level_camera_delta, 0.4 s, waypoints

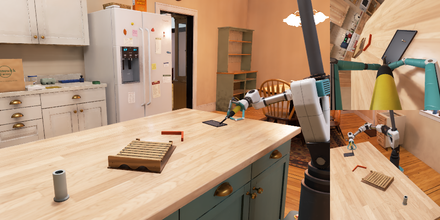R 405 405 1667, -76 46 -45, 40 89 24, 20, tips 0 -17 166, 15 7 166, -13 7 166. Base. Camera 446, 0 20 98, 100 1 0

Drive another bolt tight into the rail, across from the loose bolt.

R497502507485506490486t500522484i473481476m519489485 B500500500
